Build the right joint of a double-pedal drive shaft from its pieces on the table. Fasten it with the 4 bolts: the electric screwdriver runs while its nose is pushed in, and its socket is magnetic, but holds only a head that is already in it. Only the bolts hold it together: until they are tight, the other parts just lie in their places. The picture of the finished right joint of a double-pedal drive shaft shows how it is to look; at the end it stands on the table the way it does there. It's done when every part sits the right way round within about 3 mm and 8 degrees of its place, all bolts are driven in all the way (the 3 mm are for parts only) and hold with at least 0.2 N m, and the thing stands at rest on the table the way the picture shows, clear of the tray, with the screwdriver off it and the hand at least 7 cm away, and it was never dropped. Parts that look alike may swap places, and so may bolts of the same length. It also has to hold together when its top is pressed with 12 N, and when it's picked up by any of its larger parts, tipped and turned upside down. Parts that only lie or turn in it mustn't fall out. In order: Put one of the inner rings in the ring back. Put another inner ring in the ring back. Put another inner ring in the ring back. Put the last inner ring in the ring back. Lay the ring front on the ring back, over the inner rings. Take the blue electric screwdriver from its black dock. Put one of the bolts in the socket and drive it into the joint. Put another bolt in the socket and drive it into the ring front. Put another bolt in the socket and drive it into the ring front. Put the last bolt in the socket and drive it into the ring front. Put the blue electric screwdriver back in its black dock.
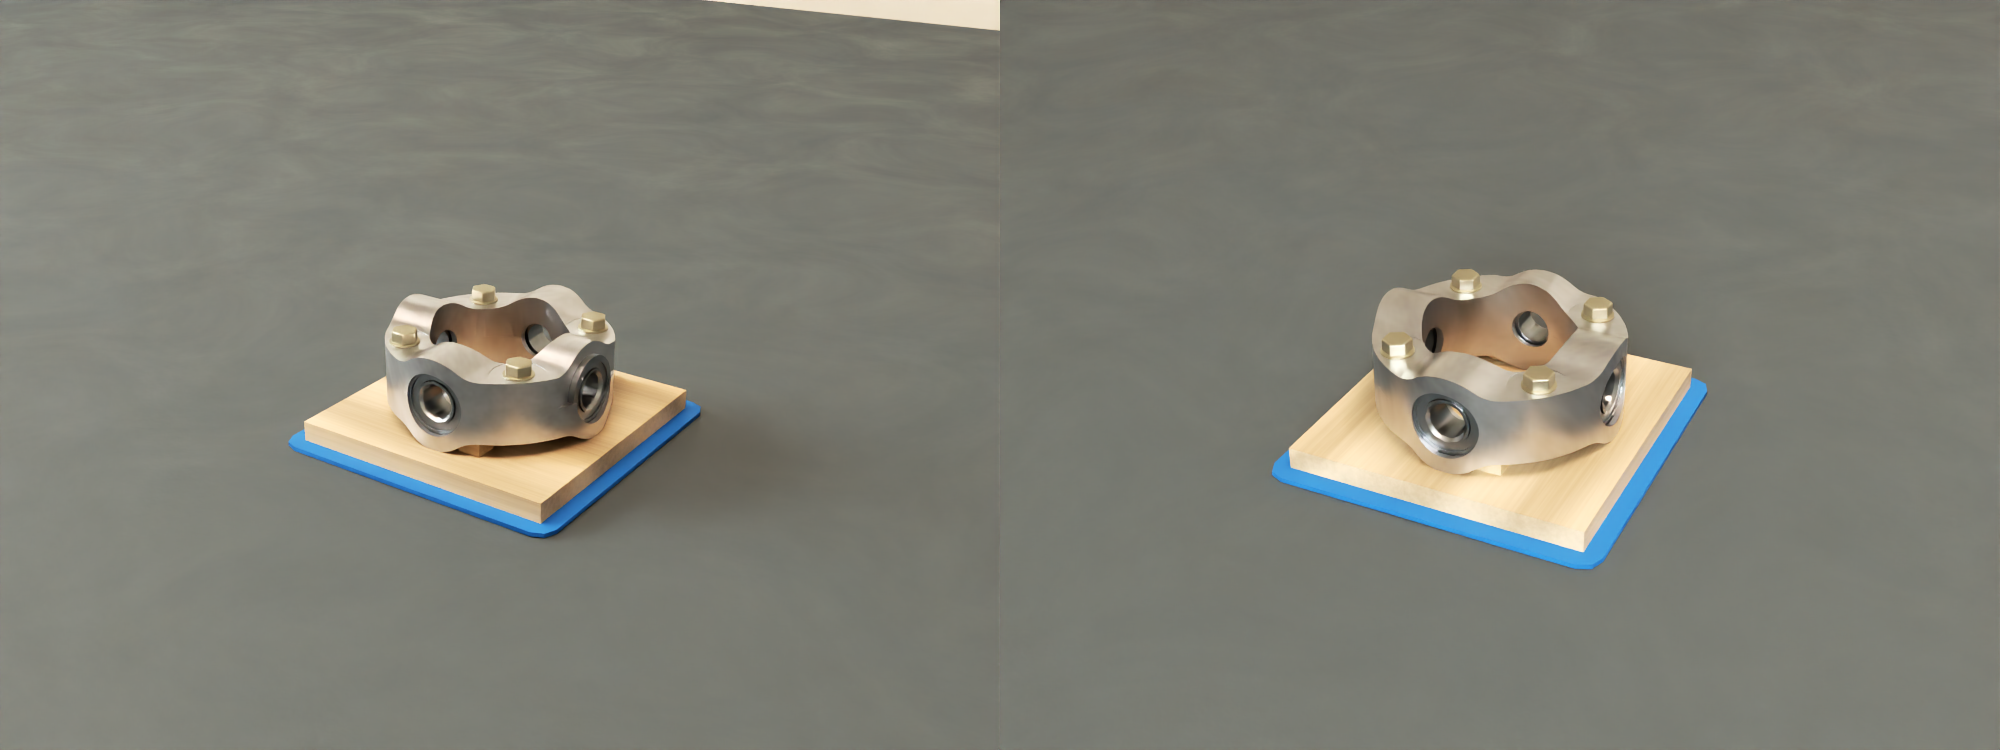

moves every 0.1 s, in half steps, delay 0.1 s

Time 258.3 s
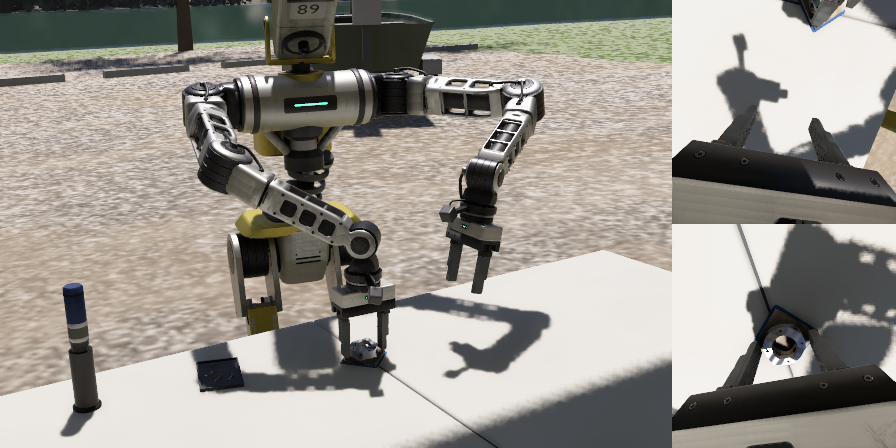C516 R509667608500600500410500455066e446580624 L558642625482598490454500589073e597563691

R500500500500500500482
hold
R500500500
hold
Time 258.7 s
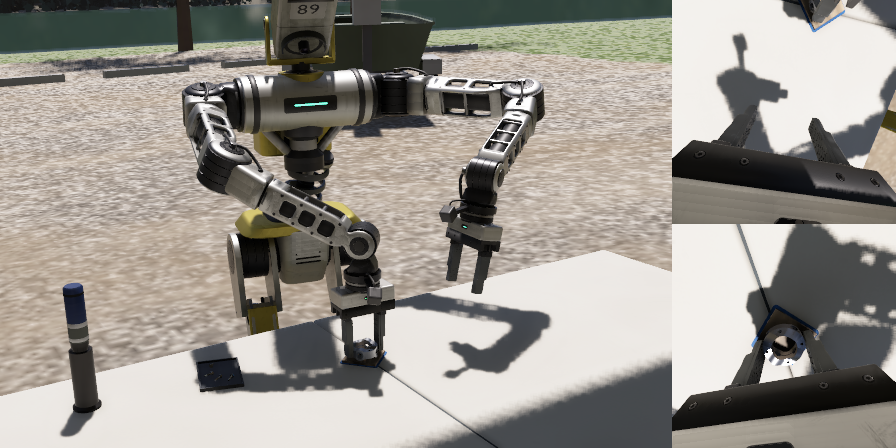C516 R509667608500600500410500456052e446580624 L558642625482598490454500589073e597563691

R500500500500500500495
hold
R500500500500500500514
hold
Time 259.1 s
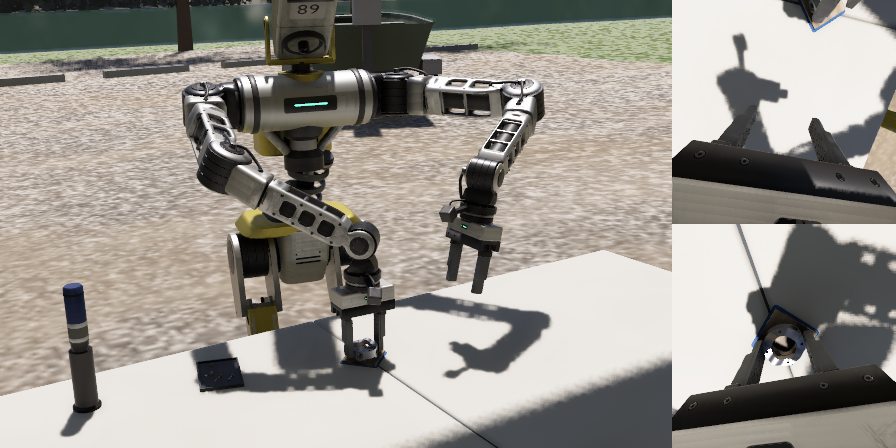C516 R509667608500600500410500456066e446580624 L558642625482598490454500589073e597563691

hold
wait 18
R500500500500500500481
hold
hold
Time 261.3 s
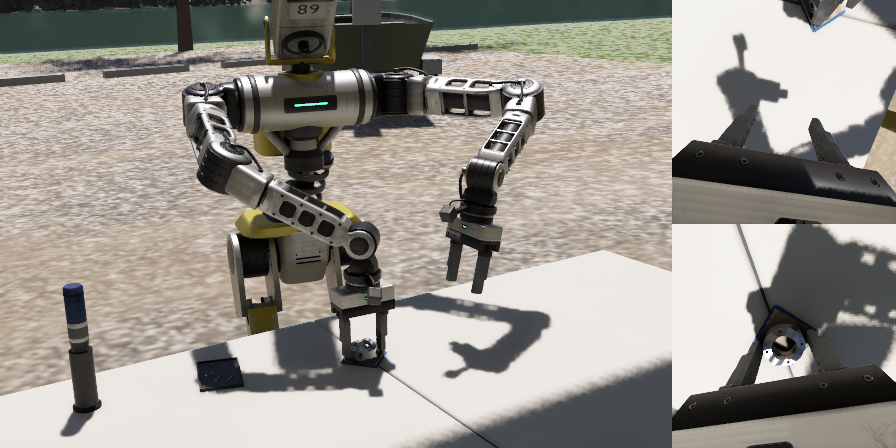C516 R509667608500600500410500456052e446580624 L558642625482598490454500589073e597563691

hold
R500500500500500500495
hold
R500500500500500500514
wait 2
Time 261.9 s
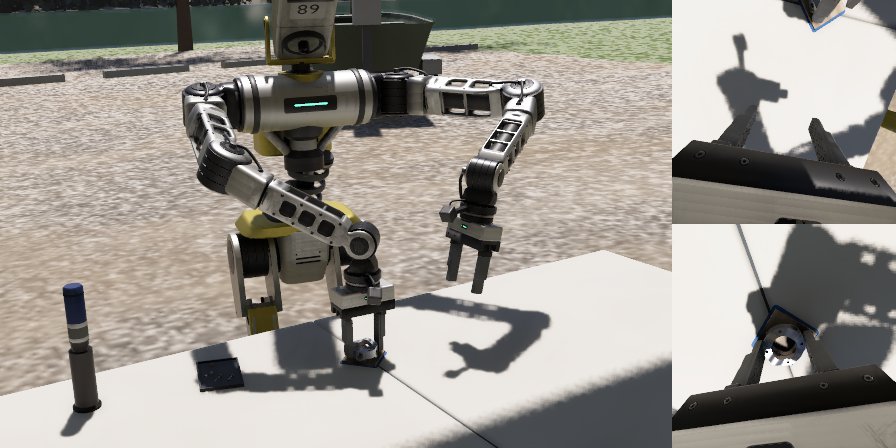C516 R509667608500600500410500456066e446580624 L558642625482598490454500589073e597563691

hold
hold
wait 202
R500496500
R500488500500500500493
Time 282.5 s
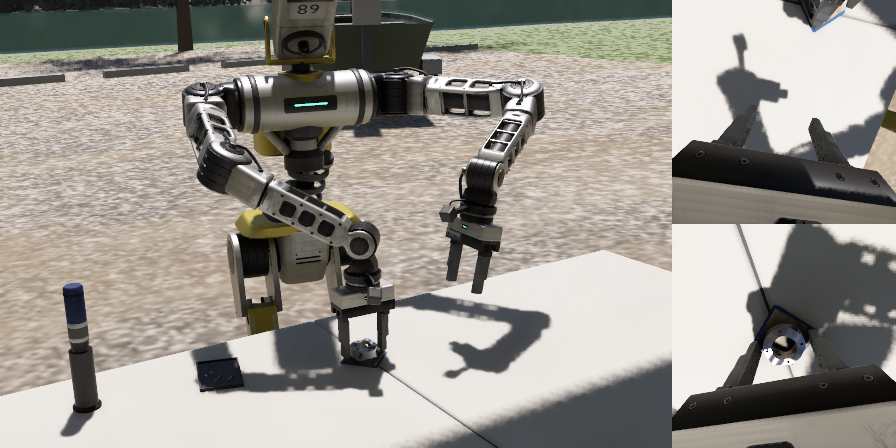C516 R509667608500600500410500456066e446580624 L558642625482598490454500589073e597563691

R500478502
R500472504500500500475
R501478508
R503488510500500500490
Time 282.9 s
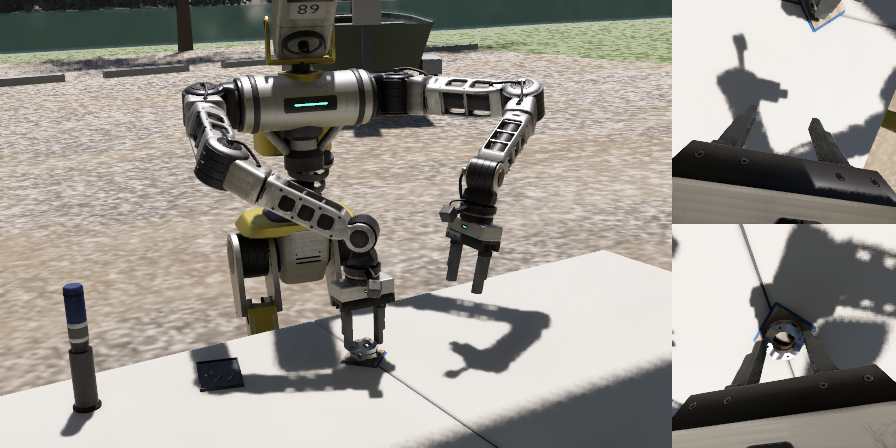C516 R509662609500600499410500456052e445577623 L558642625482598490454500589073e597563691

R505496514500500500490
R505498514500500500490
R505500516
R505502514
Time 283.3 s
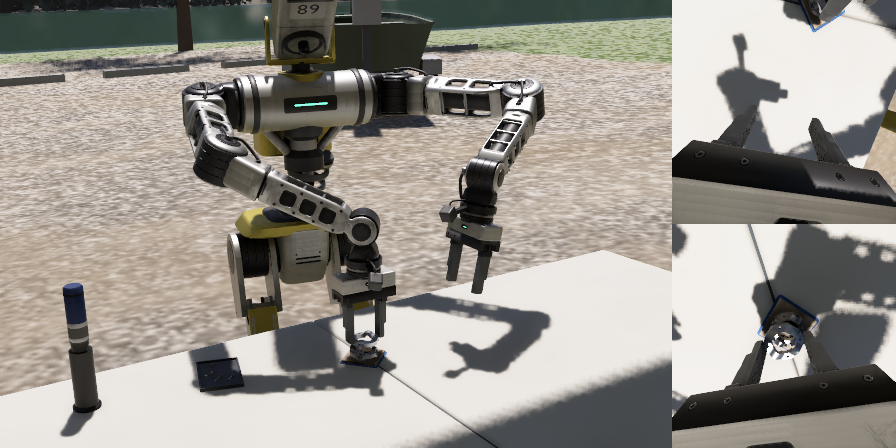C516 R510661611500600499410500456052e445576623 L558642625482598490454500589073e597563691

R503504510
R500508506
R500510502
R500510500
